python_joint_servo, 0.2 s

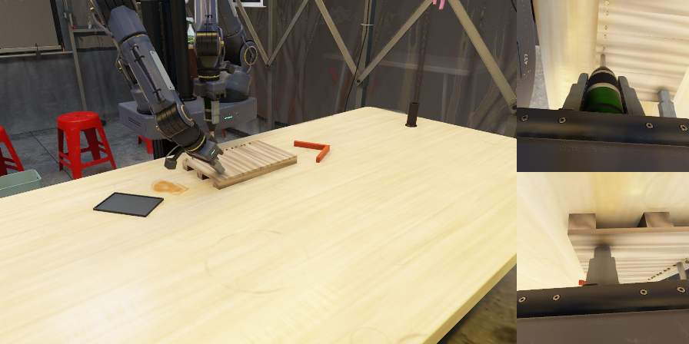R joints 17 50 1 99 23 42 49, 447 -156 43, -7 61 -79, -99 -12 0, 0. L joints -79 51 -36 110 21 44 124, 295 -84 149, -1 0 -100, 100 3 -1, 38. Torso joints 517. Base. Camera 1322 -703 477, -72 57 -40, 62 78 0
right.servo_j([0.293, 0.876, 0.016, 1.730, 0.403, 0.738, 0.856])
right.gripper.move(0.000)
left.servo_j([-1.374, 0.888, -0.632, 1.914, 0.371, 0.776, 2.162])
left.gripper.move(0.038)
torso.move(0.517)
base.move(0.000, 0.000, 0.000)

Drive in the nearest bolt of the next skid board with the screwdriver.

right.servo_j([0.291, 0.879, 0.012, 1.730, 0.400, 0.733, 0.858])
left.servo_j([-1.367, 0.895, -0.625, 1.921, 0.378, 0.756, 2.156])
left.gripper.move(0.028)
